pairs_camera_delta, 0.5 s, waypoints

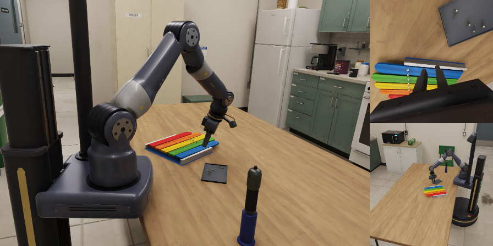R 91 88 1222, -30 88 37, -28 29 -91, 22. Base. Camera 522, 4 -95 -30

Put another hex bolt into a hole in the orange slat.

position x=+54 y=+33 z=-85 rotation rx=+11.3 ry=+12.5 rz=+32.0 grip=+7 | base forward=+0 left=+0 turn_left=+0.0
